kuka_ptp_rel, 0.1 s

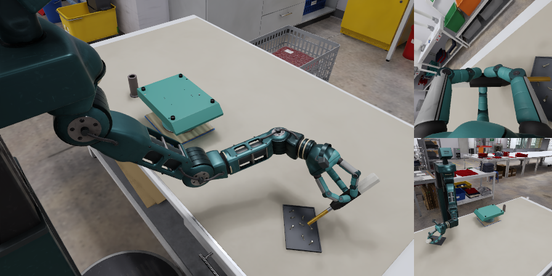R joints 16 38 63 -96 -58 -110, 596 -374 133, 6 -88 -48, -31 44 -85, 19, tips 0 -12 145, 10 6 145, -27 16 152. Torso joints 546. Base. Camera -33 -556 813, 46 59 -67, 79 -61 1

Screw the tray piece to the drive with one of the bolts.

PTP_REL {A1 0.75, A2 2.44, A3 -5.28, A4 0.35, A5 1.57, A6 -0.79}
GRIP(4.5)
